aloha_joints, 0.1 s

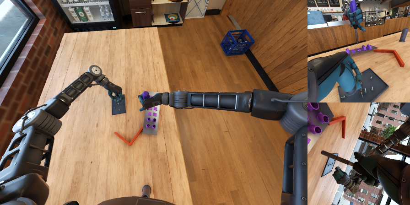R joints 98 26 -126 103 -130 -25 134, 481 115 193, 59 75 -29, -79 62 1, 0, tips 65 96 79, 21 31 74, 5 27 65, -11 32 67. L joints 54 44 -64 60 116 -92 -72, 492 287 48, -46 -10 -88, -5 100 -9, 0, tips 18 -39 106, 19 -52 108, 6 -45 62, -10 -43 56. Torso joints 318. Base. Head 7 66. Camera 219 7 699, 41 5 -91, 12 -99 0
[0.942, 0.768, -1.118, 1.039, 2.021, -1.612, -1.249, 0.00, 0.018, -0.039, 0.106, 0.019, -0.052, 0.108, 0.006, -0.045, 0.062, -0.010, -0.043, 0.056, 1.706, 0.457, -2.193, 1.794, -2.264, -0.429, 2.344, 0.00, 0.065, 0.096, 0.079, 0.021, 0.031, 0.074, 0.005, 0.027, 0.065, -0.011, 0.032, 0.067, 0.318, 0.000, 0.000, 0.000, 0.122, 1.144]

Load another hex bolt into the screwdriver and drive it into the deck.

[0.882, 0.834, -1.075, 1.111, 2.077, -1.511, -1.073, 0.00, 0.019, -0.044, 0.104, 0.020, -0.048, 0.105, 0.006, -0.045, 0.063, -0.010, -0.043, 0.056, 1.711, 0.456, -2.195, 1.795, -2.263, -0.427, 2.350, 0.00, 0.064, 0.096, 0.079, 0.022, 0.032, 0.070, 0.005, 0.030, 0.060, -0.011, 0.034, 0.062, 0.318, 0.000, 0.000, 0.000, 0.122, 1.144]
